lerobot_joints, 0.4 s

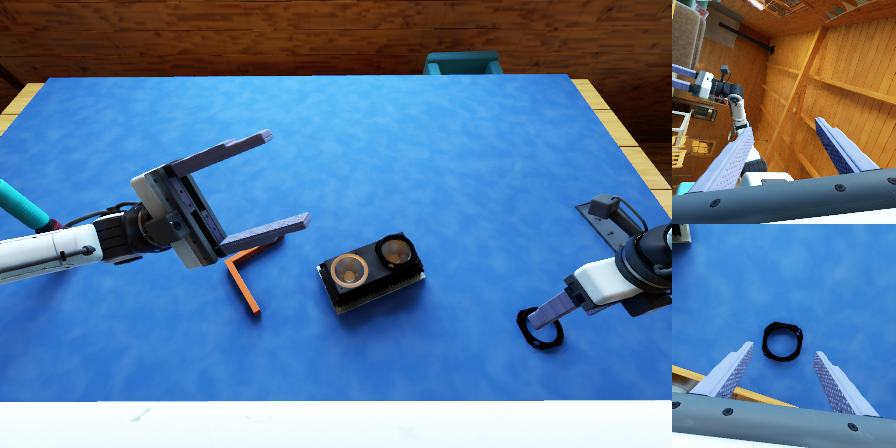R joints 67 84 -95 121 -107 68 28, 320 -380 75, 0 0 -100, 24 -97 0, 89. L joints 54 57 -92 102 24 63 -22, 380 62 332, 1 -91 42, 50 37 78, 91. Torso joints 409. Base. Head 0 56. Camera 141 0 605, 56 0 -83, 0 -100 0
{"right_j1.pos": 67.1, "right_j2.pos": 83.7, "right_j3.pos": -94.8, "right_j4.pos": 121.4, "right_j5.pos": -107.5, "right_j6.pos": 68.1, "right_j7.pos": 27.5, "right_grip.pos": 70, "left_j1.pos": 54.2, "left_j2.pos": 57.3, "left_j3.pos": -92.0, "left_j4.pos": 102.0, "left_j5.pos": 23.6, "left_j6.pos": 63.1, "left_j7.pos": -21.5, "left_grip.pos": 71, "t1.pos": 408.6, "forward.pos": 0.0, "left.pos": 0.0, "turn_left.pos": 0.0, "pan.pos": -0.1, "tilt.pos": 56.0}

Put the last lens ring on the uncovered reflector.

{"right_j1.pos": 66.5, "right_j2.pos": 83.3, "right_j3.pos": -95.2, "right_j4.pos": 120.9, "right_j5.pos": -108.1, "right_j6.pos": 67.3, "right_j7.pos": 27.8, "right_grip.pos": 70, "left_j1.pos": 54.2, "left_j2.pos": 57.3, "left_j3.pos": -92.0, "left_j4.pos": 102.0, "left_j5.pos": 23.6, "left_j6.pos": 63.1, "left_j7.pos": -21.4, "left_grip.pos": 71, "t1.pos": 408.5, "forward.pos": 0.0, "left.pos": 0.0, "turn_left.pos": 0.0, "pan.pos": -0.1, "tilt.pos": 55.9}
